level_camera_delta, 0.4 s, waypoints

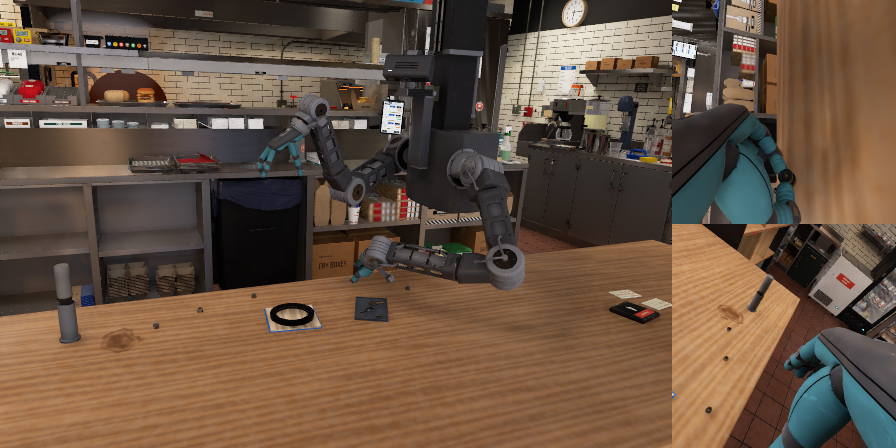R -155 250 1467, 0 100 0, -92 0 -38, 96, tips 15 -12 123, 21 106 124, 4 106 125, -13 107 122. L 78 608 1515, -61 74 29, -40 2 -92, 3, tips 18 -33 107, 19 -58 108, 6 -45 63, -10 -43 55. Base. Camera 623, 1 27 96, 100 -3 0

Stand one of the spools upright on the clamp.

L499502500510500524497t500494497i501508496m500500501r500500500
